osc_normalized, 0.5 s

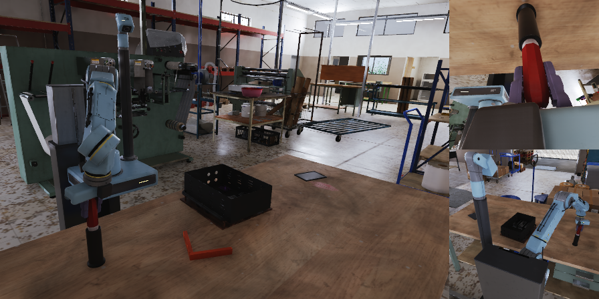R 586 -234 166, -20 -5 -98, 22 -97 0, 27. Base. Camera 1336 -494 559, -68 68 -28, 70 71 4

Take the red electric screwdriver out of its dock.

[0.005, 0.002, 0.165, 0.000, 0.000, 0.000, 0.99, 0.000, 0.000, 0.000]
